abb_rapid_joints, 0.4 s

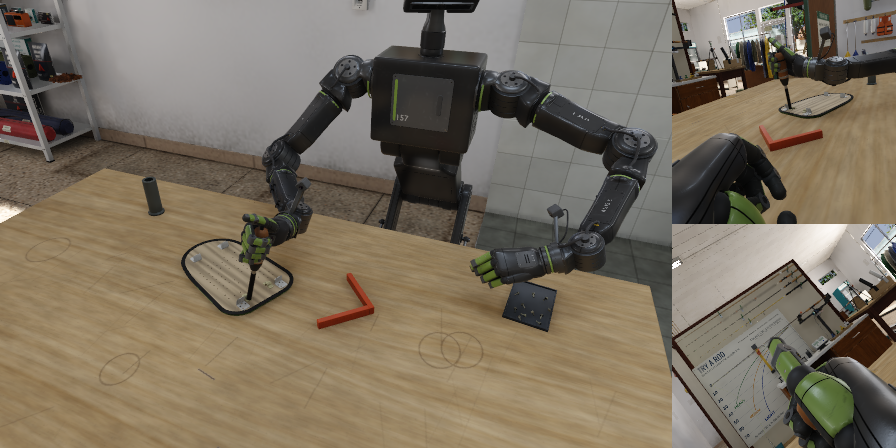R joints 43 29 -55 79 120 39 0, 698 -151 188, 81 59 -1, 56 -76 33, 0, tips 66 95 80, 21 40 76, 5 33 69, -11 34 71, -29 48 76. L joints 63 67 -88 84 -21 53 112, 440 241 71, -22 -60 -77, -62 69 -36, 3, tips 18 -34 107, 18 -60 108, 6 -44 74, -10 -40 66, -22 -39 60. Torso joints 364. Base. Camera 1330 256 728, -78 -32 -54, -38 93 0
T_ROB_R: MoveAbsJ [43.0,29.1,-55.0,79.5,120.4,38.6,-0.2], vmax, fine, tool0;
T_ROB_R: g_MoveTo 0.0;
T_ROB_R: Set_thumb [65.8,95.0,79.5];
T_ROB_R: Set_index [21.3,39.9,76.4];
T_ROB_R: Set_middle [5.1,33.5,69.2];
T_ROB_R: Set_ring [-10.9,34.3,71.3];
T_ROB_R: Set_little [-29.0,48.1,75.8];
T_ROB_L: MoveAbsJ [62.8,66.7,-87.8,83.7,-20.7,53.5,111.7], vmax, fine, tool0;
T_ROB_L: g_MoveTo 3.3;
T_ROB_L: Set_thumb [17.8,-33.7,106.7];
T_ROB_L: Set_index [18.1,-60.5,107.9];
T_ROB_L: Set_middle [6.4,-43.5,74.1];
T_ROB_L: Set_ring [-9.8,-39.8,66.0];
T_ROB_L: Set_little [-21.6,-38.9,59.8];
Set_torso [363.7];
Set_base [0.0,0.0,0.0];

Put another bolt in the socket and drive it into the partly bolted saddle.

T_ROB_R: MoveAbsJ [43.7,27.9,-58.3,78.6,115.8,40.7,-2.5], vmax, fine, tool0;
T_ROB_R: Set_thumb [64.1,95.4,80.6];
T_ROB_R: Set_index [22.3,39.9,72.4];
T_ROB_R: Set_middle [5.1,35.0,64.9];
T_ROB_R: Set_ring [-10.9,35.3,68.1];
T_ROB_R: Set_little [-29.0,47.9,74.8];
T_ROB_L: MoveAbsJ [70.8,74.5,-91.9,87.6,-41.5,56.3,114.8], vmax, fine, tool0;
T_ROB_L: g_MoveTo 2.9;
T_ROB_L: Set_thumb [17.8,-34.5,106.7];
T_ROB_L: Set_index [18.1,-59.7,107.8];
T_ROB_L: Set_middle [6.1,-43.3,73.9];
T_ROB_L: Set_ring [-9.9,-40.5,65.1];
T_ROB_L: Set_little [-21.5,-38.8,59.7];
Set_base [0.1,0.1,0.0];
